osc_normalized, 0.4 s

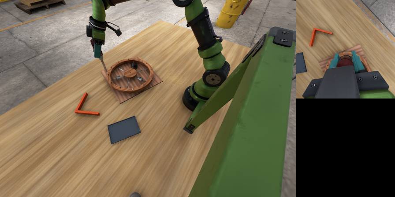R 546 206 203, 23 34 -91, 85 -53 1, 39. Camera 23 444 534, 34 -44 -83, -79 -61 0

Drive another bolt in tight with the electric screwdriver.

[-0.003, 0.003, 0.000, 0.000, 0.000, 0.000, 0.37]
